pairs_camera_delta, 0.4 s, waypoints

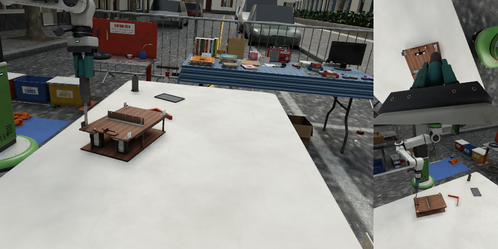R -351 -171 1052, -2 98 17, -91 -9 40, 32. Base. Camera 1266, 7 -93 -36

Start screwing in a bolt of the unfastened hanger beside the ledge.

position x=+1 y=+0 z=+0 grip=-32
